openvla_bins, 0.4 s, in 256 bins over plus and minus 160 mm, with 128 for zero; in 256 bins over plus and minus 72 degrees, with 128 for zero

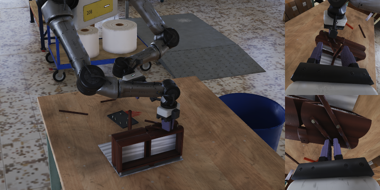R 107 134 1894, -2 89 46, 65 -34 68, 10. L 3 -12 1962, 59 66 -46, -76 28 -58, 54. Base. Camera 1174, 2 -89 -46

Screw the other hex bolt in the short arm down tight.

128 128 129 130 47 85 27 128 128 128 128 128 128 147 128 128 128
